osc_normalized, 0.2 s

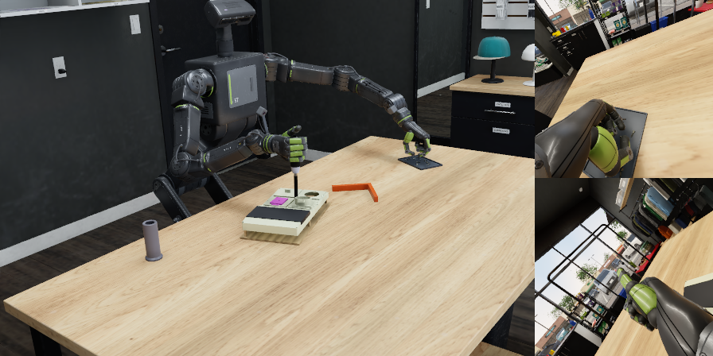R 648 -288 232, 86 52 5, 51 -86 6, 0, tips 66 95 80, 22 38 75, 5 33 71, -11 32 70, -29 43 74. L 683 293 28, 5 -27 -96, -97 -25 2, 2, tips 17 -34 106, 18 -60 107, 6 -43 74, -10 -40 66, -21 -39 59. Base. Camera 1712 -1724 731, -62 71 -32, 76 64 -6

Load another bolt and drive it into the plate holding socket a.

[0.000, -0.001, -0.002, 0.000, 0.000, 0.000, 1.00, 0.000, 0.000, 0.000, 0.000, 0.000, 0.000, 0.000, 0.000, 0.000, 0.000, 0.000, 0.000, 0.000, 0.000, 0.000, 0.017, 0.058, -0.004, 0.012, 0.005, 0.000, 0.95, 0.000, 0.000, 0.000, 0.000, 0.000, 0.000, 0.000, 0.000, 0.000, 0.000, 0.000, 0.000, 0.000, 0.000, 0.000, 0.000, 0.000, 0.000]
